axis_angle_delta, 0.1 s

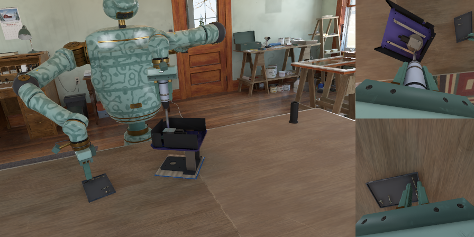R 487 -247 32, 0 0 -100, -97 -25 0, 15. L 454 96 282, 1 -1 -100, -34 -94 0, 36. Base. Camera 1404 -89 537, -91 22 -34, 27 96 -9

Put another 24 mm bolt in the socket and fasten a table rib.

right position: 0.0 0.0 0.0
left position: 0.1 0.1 0.5; rotation: -0.33 0.93 -0.16 0.4; gripper: 2.6
base: 0.0 0.0 0.0
